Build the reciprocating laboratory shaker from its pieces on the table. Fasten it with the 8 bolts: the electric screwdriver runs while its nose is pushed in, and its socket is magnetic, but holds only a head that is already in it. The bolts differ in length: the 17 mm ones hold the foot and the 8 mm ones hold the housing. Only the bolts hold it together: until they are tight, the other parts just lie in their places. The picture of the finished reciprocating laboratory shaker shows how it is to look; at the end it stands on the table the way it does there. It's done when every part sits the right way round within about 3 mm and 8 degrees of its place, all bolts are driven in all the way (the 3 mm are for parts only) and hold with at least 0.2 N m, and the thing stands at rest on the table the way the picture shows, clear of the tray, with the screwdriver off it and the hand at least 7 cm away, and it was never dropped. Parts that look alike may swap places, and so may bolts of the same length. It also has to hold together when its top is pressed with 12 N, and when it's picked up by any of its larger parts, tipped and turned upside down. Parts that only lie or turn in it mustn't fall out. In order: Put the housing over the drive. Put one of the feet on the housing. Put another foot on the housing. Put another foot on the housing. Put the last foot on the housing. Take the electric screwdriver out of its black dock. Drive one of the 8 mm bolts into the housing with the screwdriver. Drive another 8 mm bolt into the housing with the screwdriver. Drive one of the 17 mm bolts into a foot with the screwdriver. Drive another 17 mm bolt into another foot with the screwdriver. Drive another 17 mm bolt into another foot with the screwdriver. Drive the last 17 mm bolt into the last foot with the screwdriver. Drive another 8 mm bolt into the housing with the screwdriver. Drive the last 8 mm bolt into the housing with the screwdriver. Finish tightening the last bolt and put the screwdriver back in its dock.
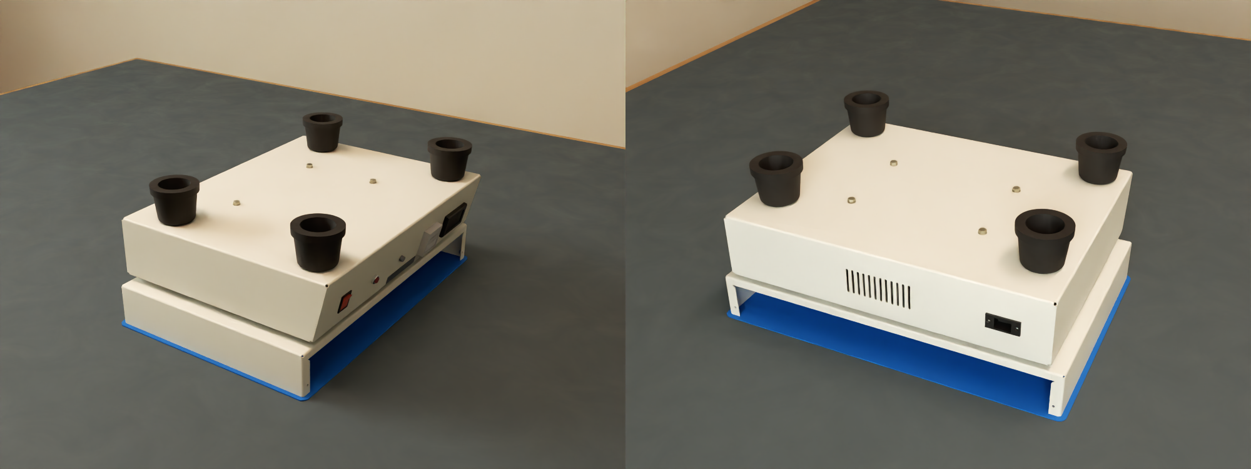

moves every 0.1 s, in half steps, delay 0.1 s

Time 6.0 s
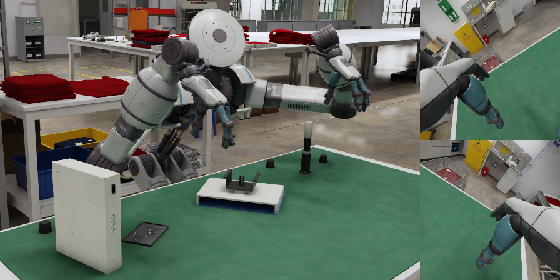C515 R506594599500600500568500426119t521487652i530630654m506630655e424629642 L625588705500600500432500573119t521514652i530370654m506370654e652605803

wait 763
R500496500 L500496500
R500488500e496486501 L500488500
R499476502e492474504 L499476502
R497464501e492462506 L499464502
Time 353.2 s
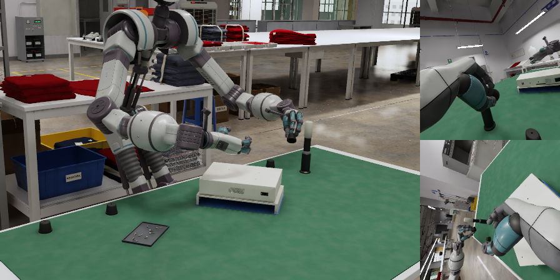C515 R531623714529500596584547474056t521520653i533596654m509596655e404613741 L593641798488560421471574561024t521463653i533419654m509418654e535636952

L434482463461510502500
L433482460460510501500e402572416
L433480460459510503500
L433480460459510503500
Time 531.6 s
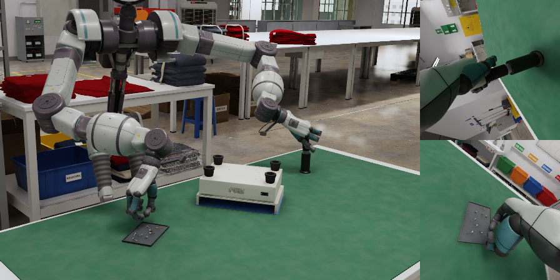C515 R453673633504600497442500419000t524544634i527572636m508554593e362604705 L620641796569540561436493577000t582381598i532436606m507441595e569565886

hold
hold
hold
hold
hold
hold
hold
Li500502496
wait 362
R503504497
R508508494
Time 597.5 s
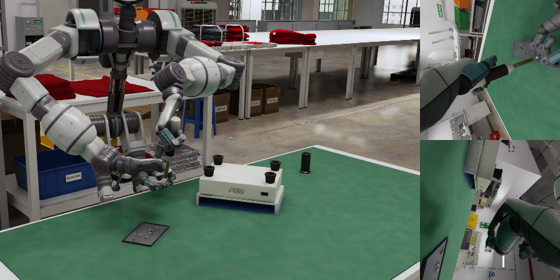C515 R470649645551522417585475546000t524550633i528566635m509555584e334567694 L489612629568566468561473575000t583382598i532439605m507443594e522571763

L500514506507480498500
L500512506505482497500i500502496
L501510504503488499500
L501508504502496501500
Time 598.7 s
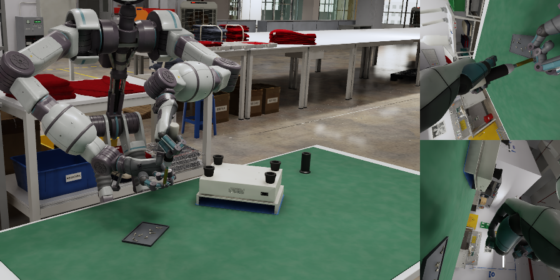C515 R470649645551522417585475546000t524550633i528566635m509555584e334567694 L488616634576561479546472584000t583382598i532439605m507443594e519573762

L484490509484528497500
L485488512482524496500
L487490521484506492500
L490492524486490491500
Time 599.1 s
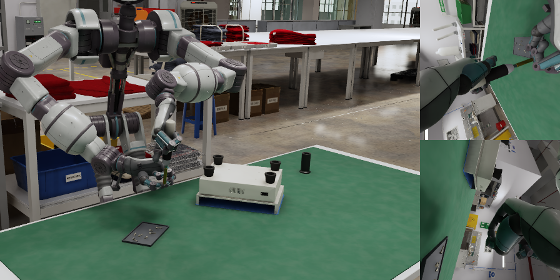C515 R470649646551522417585475546000t524550633i528566635m509555584e334567694 L486614635574556462557479579000t583382598i531439605m507443594e526575768

L492494516491488495500
Li500502495
L499496502500498500500
L499494504500500500500
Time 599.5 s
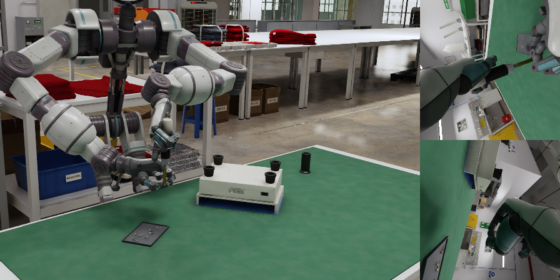C515 R469649645551522417585475546000t524550633i528566635m509555584e334567694 L485613638578551463552481584000t583382598i531440605m507443594e526577768

L496490505498500499500
L496488505
L496486505498500499500m500500495
L497484503
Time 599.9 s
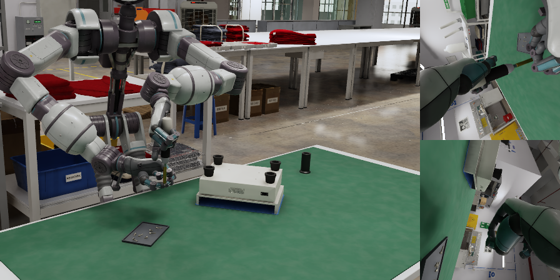C515 R470649645551522417585475546000t524551633i528565634m509555584e334567694 L484611639579548462551482584000t583382598i531440605m507444594e526576768

Rt500501499i500499500 L499478502499500502500
L500472500
L500474500
L499480502
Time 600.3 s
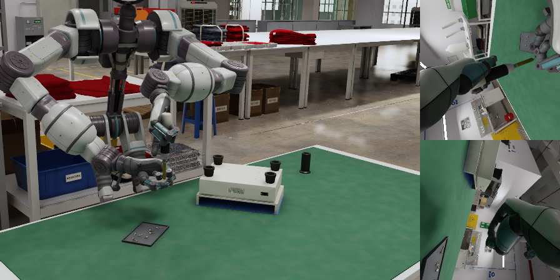C515 R470649645551522417585475546000t524550633i528565635m509555584e334567694 L484607639579548462551483584000t583382598i531440605m507444594e527575768

L499488502
hold
hold
hold
R500500500
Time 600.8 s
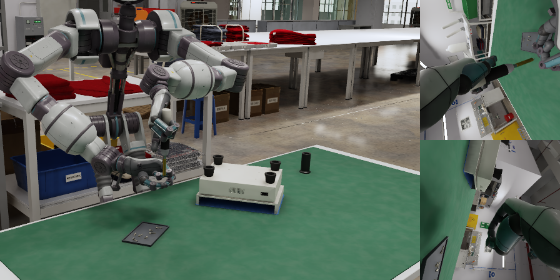C515 R470649645551522417585475546000t524550633i528565635m509555584e334567694 L484605639579548462551483584000t583382598i531440605m507444594e527574768

hold
hold
hold
hold
hold
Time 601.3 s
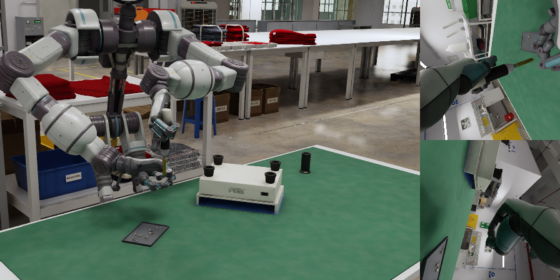C515 R470649645551522417585475546000t524550633i528565635m509555584e334567694 L484605639579548462551483584000t583382598i531440605m507444594e527574768

hold
hold
hold
hold
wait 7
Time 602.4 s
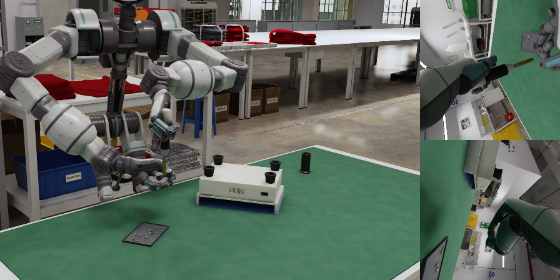C515 R470649645551522417585475546000t524550633i528565635m509555584e334567694 L484605639579548462551483584000t583382598i531440605m507444594e527574768

hold
hold
hold
hold
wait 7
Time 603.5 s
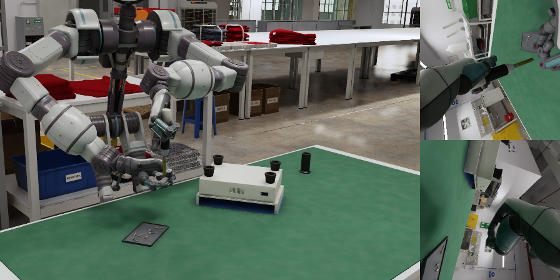C515 R470649645551522417585475546000t524550633i528565635m509555584e334567694 L484605639579548462551483584000t583382598i531440605m507444594e527574768

hold
hold
hold
hold
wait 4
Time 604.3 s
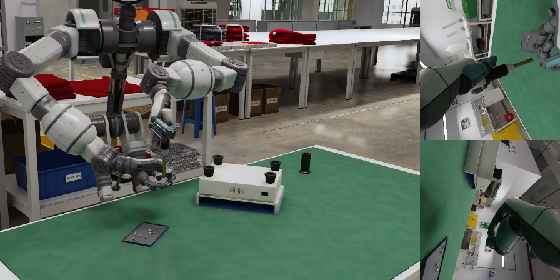C515 R470649645551522417585475546000t524550633i528565635m509555584e334567694 L484605639579548462551483584000t583382598i531440605m507444594e527574768

hold
hold
hold
hold
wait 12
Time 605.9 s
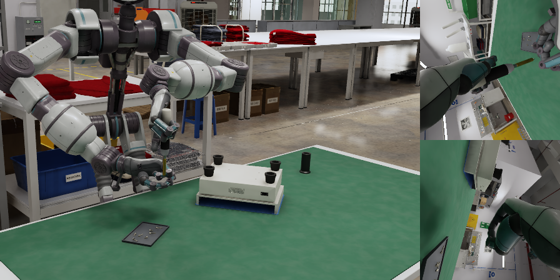C515 R470649645551522417585475546000t524550633i528565635m509555584e334567694 L484605639579548462551483584000t583382598i531440605m507444594e527574768

hold
hold
hold
hold
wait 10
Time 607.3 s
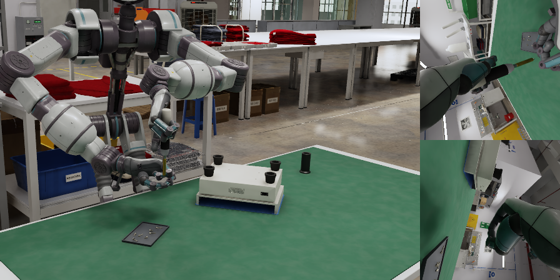C515 R470649645551522417585475546000t524550633i528565635m509555584e334567694 L484605639579548462551483584000t583382598i531440605m507444594e527574768

hold
hold
hold
hold
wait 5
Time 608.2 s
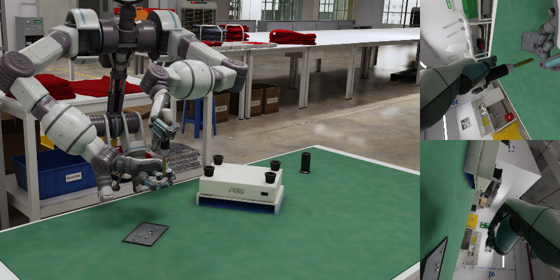C515 R470649645551522417585475546000t524550633i528565635m509555584e334567694 L484605639579548462551483584000t583382598i531440605m507444594e527574768

hold
hold
hold
hold
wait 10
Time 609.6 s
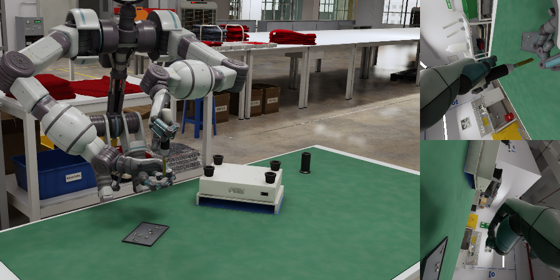C515 R470649645551522417585475546000t524550633i528565635m509555584e334567694 L484605639579548462551483584000t583382598i531440605m507444594e527574768

hold
hold
hold
hold
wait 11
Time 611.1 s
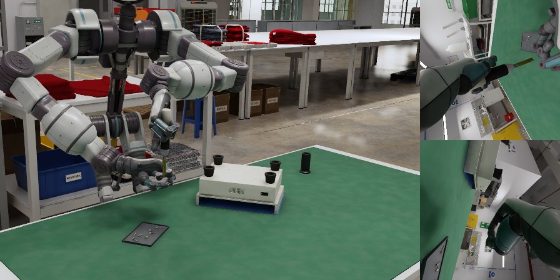C515 R470649645551522417585475546000t524550633i528565635m509555584e334567694 L484605639579548462551483584000t583382598i531440605m507444594e527574768

hold
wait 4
R499500502 L500498500
R496500505 L505496504
R492502510 L514494509e514492509
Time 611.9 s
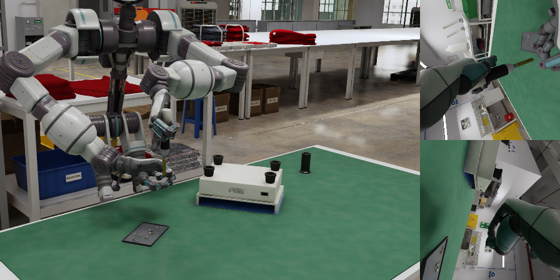C515 R470649646551522417585475546000t524550633i528565635m509555584e334567694 L484605639579548462551483584000t583382598i531440605m507444594e527574768

R492504512505504497500 L532496517500500500500
R492508512510508497500 L550498526
R491512508516512497500 L571504539
R490512499521518494500 L586504546499500502500e565498562
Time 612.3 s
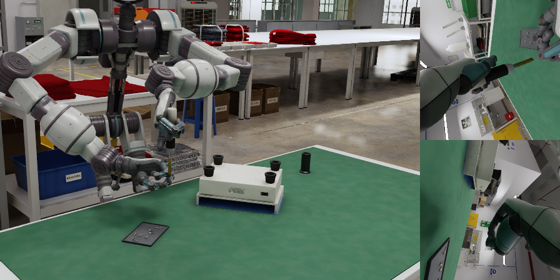C515 R467651648547527416587471540000t524550633i528565635m509555584e332568695 L494605644579548462551483584000t583382598i531440605m507444594e535574775

R492510491525522494500 L597508552
R494512485527524494500 L601510551
R496510482528524493500e509502499 L602512549500500500500e561500576
R494512481528524493500 L601510545498500499500
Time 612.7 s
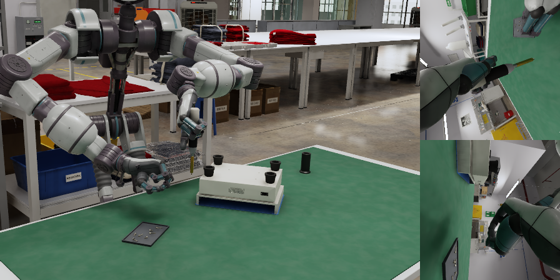C515 R466654645537539416590463522000t524550633i528565635m509555584e332570695 L511607653579548461552483584000t583382598i531440605m507444594e548574790

R494510481528526493500 L598508546e553492575
R494514481530526493500 L597510552
R496512482530524493500 L595508551500498500500
R494510481530524493500 L595510551e541492577
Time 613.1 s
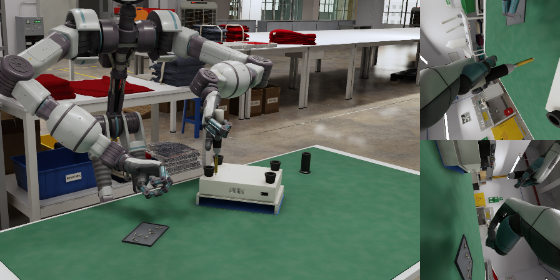C515 R464658641523557421589455494000t524550633i528565635m509555584e334570695 L534609664579546461551484584000t583382598i531440604m507444594e558573806

R494508481527526494500 L597510550
R493510478527526494500e517490493 L602510549499500502500e538486580
R494512479530524493500 L594510547499500502500
R494512479530524493500 L581508542m500500495
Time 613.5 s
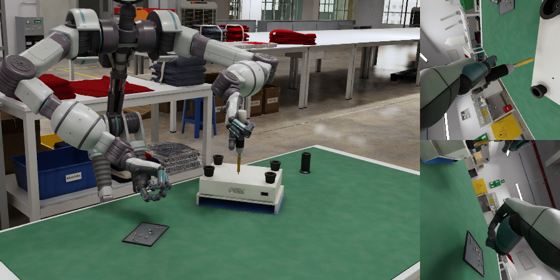C515 R462660637514569429585455473000t524550633i528565635m509555584e337569693 L551611673580546461551484585000t583382598i531440604m507444594e565571822

R494510479530526493500 L557504530500500500500
R495512477528526493500 L537504521500500500500e511492531
R495510477528524493500 L518502510
R493512477529524495500e522482493
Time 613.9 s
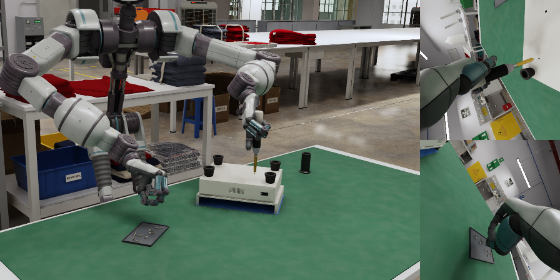C515 R461664633506584445575460447000t524550633i528565635m509555584e340568693 L563613679580545460551484585000t583382598i531440604m507444593e568570829

R491512476529524495500
R493512477530524493500
R493512477530526493500
R491510476529526495500
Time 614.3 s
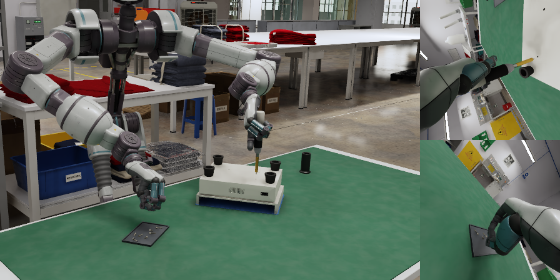C515 R459667629502593464562470427000t524550633i528565635m509555584e344566691 L563613679580545460551484585000t583382598i531440604m507444593e568570829

R491510476527524494500e525484494
R491512476528524493500
R492512474530524493500
R489514475530524493500
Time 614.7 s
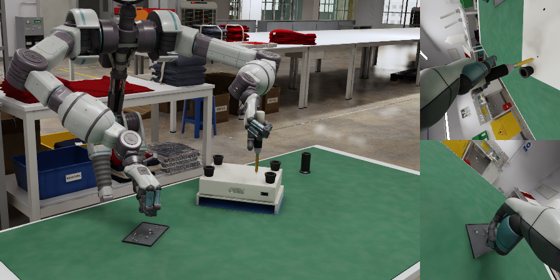C515 R457670625502599483547484413000t524550633i528565635m509555584e349563691 L563613679580545460551484585000t583382598i531440604m507444593e568570829

R493510478525522494500t500502499
R493510483523520495500
R494508485518516498500
R495504490511510498500
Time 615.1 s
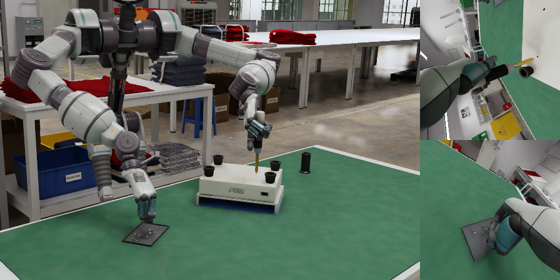C515 R456672622504600498535497406000t524550633i528565635m509555584e353563690 L563613679580545460551484585000t583382598i531440604m507444593e568570829

R497502495
R499500497500502500500
R500500500500502500500
hold
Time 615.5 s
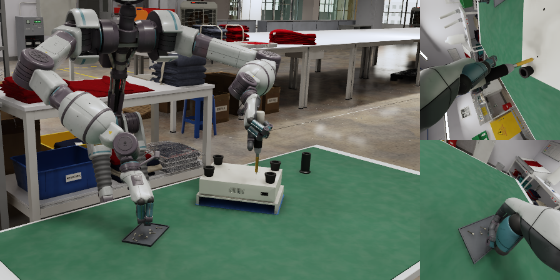C515 R456673621505600501532500405000t524550633i528565635m509555584e353564690 L563613679580545460551484585000t583382598i531440604m507444593e568570829

hold
hold
hold
hold
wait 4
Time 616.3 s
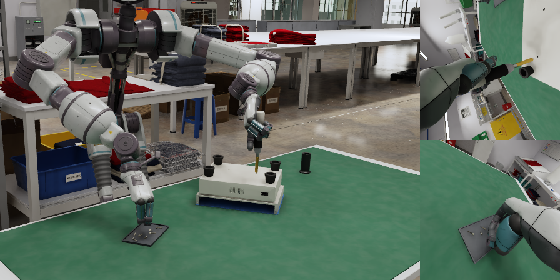C515 R456673621505600501531500405000t524550633i528565635m509555584e353564690 L563613679580545460551484585000t583382598i531440604m507444593e568570829

hold
hold
hold
hold
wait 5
